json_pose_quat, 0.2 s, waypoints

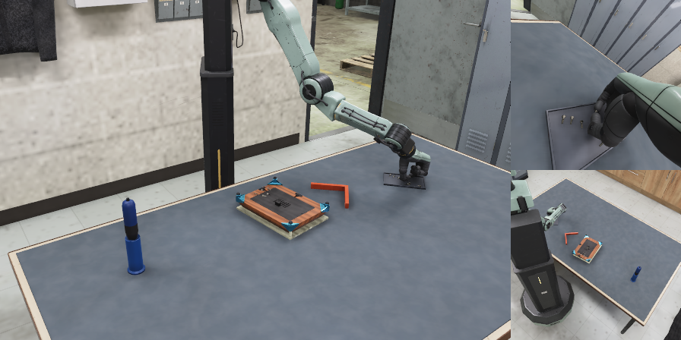R 591 -270 1, 5 9 -99, 87 49 9, 0, tips 22 42 128, 25 68 130, 8 52 82, -14 50 73. Base. Camera -108 -1847 836, 7 89 -44, 100 -7 1
{"arm": {"position": [0.591, -0.270, 0.001], "rotation": [0.000, 0.504, 0.862, 0.052], "gripper": 0.000, "thumb": [0.022, 0.042, 0.128], "index": [0.025, 0.068, 0.130], "middle": [0.008, 0.052, 0.082], "ring": [-0.014, 0.050, 0.073]}, "base": [0.000, 0.000, 0.000]}

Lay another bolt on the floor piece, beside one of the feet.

{"arm": {"position": [0.591, -0.270, 0.006], "thumb": [0.022, 0.045, 0.127], "index": [0.024, 0.066, 0.130], "middle": [0.008, 0.052, 0.083], "ring": [-0.014, 0.050, 0.074]}}
